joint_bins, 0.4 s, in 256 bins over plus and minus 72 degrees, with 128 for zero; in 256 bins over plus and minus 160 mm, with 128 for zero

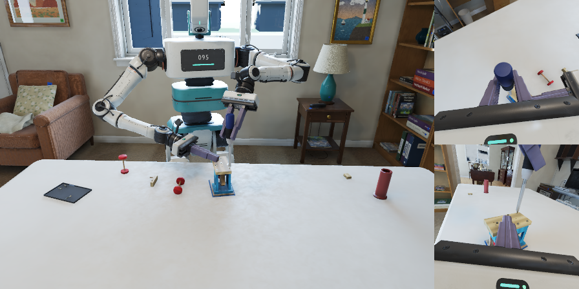R joints 25 47 -65 108 -48 -7 -88, 490 -28 118, 64 75 -20, 76 -65 0, 0. L joints 82 33 -82 103 -119 56 -148, 577 -4 248, 52 -47 -71, -68 -73 -1, 30. Torso joints 382. Base. Camera 1511 -280 642, -89 22 -40, 24 97 0

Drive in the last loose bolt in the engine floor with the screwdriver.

128 128 128 128 128 128 128 5 127 128 128 128 127 127 128 0 128 128 128 128
